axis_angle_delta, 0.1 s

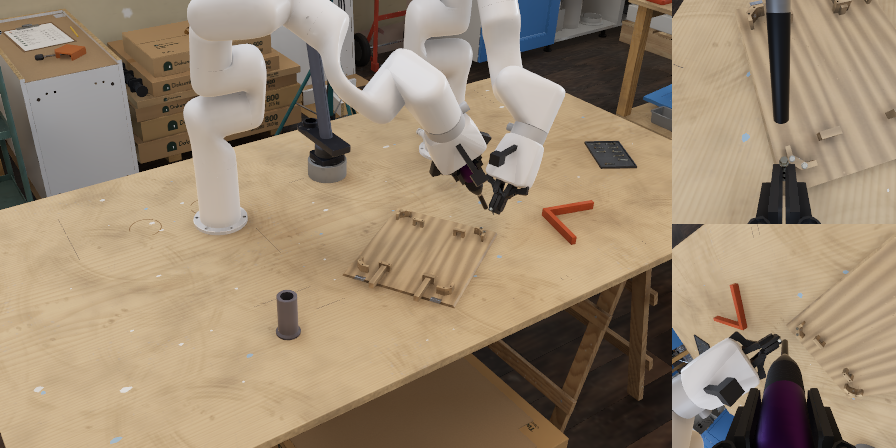R 497 21 241, -15 56 -82, -27 -82 -51, 35. L 455 163 93, 15 -55 -82, -97 -26 0, 2. Camera 1516 -924 983, -71 45 -54, 53 85 0

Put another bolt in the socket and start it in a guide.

right position: 0.0 0.0 0.0; rotation: 0.77 0.63 -0.04 0.1; gripper: 0.0
left position: 0.5 -1.3 0.3; rotation: -0.12 -0.93 0.34 0.4; gripper: 0.0
